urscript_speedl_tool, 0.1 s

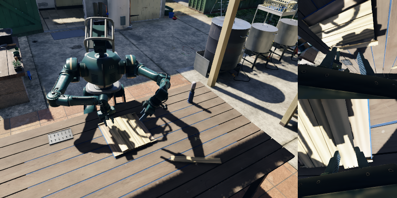R -207 1051 1070, 13 99 7, -86 14 -49, 39. L 13 906 996, -50 87 5, -11 0 -99, 54. Base. Camera 1104, 4 61 79, 100 -6 0

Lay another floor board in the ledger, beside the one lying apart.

speedl(in_tool([-0.028, 0.009, 0.031, 0.00, 0.00, 0.00]), a=5) # right
rq_move(185) # right
speedl(in_tool([0.000, 0.000, 0.000, 0.00, 0.00, 0.00]), a=5) # left
rq_move(129) # left
set_base([0.000, 0.000, 0.00])
